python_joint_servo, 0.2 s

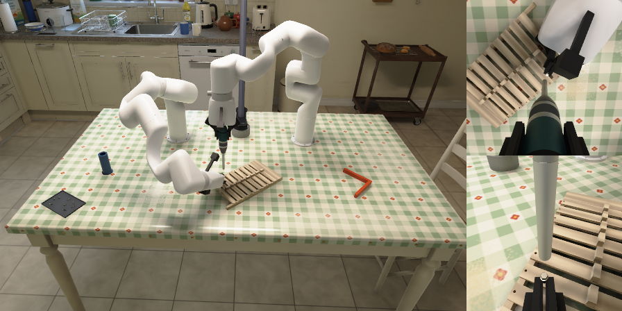R joints -17 61 45 82 5 91 -130, 468 -82 63, -77 39 -50, 45 89 0, 2. L joints 32 15 17 94 -5 72 49, 437 -66 260, 0 1 -100, -1 -100 -1, 34. Camera 1507 12 891, -82 -3 -57, -4 100 1
right.servo_j([-0.303, 1.073, 0.785, 1.439, 0.081, 1.580, -2.272])
right.gripper.move(0.002)
left.servo_j([0.550, 0.254, 0.299, 1.643, -0.080, 1.260, 0.852])
left.gripper.move(0.034)

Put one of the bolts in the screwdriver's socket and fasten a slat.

left.servo_j([0.550, 0.253, 0.299, 1.640, -0.080, 1.262, 0.852])
left.gripper.move(0.000)
